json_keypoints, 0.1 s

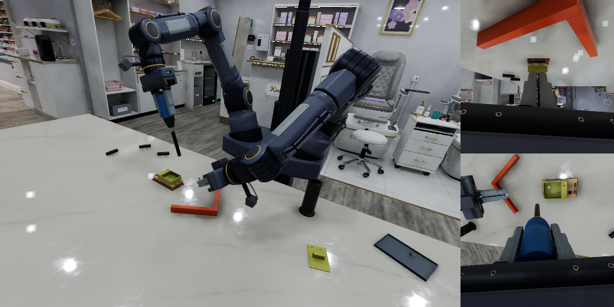R 501 -212 1000, 1 35 -94, -5 -93 -35, 37. L 533 -43 826, -5 -80 -59, 99 -12 7, 2. Base. Camera 979 290 1192, -79 -44 -43, -52 85 8
{"right": {"points": [499.6, -254.4, 1112.2, 502.9, -185.4, 1009.9, 499.9, -239.0, 989.8]}, "left": {"points": [539.2, 53.9, 897.1, 543.5, -43.8, 826.7, 521.8, -41.2, 825.3]}, "base": [0.0, 0.0, 0.000]}

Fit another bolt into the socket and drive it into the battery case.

{"right": {"points": [520.5, -238.0, 1093.8, 523.6, -177.9, 989.5, 522.5, -196.0, 981.0]}, "left": {"points": [538.6, 21.6, 883.3, 543.8, -80.3, 819.1, 520.8, -78.6, 818.7]}, "base": [0.0, -0.1, 0.000]}
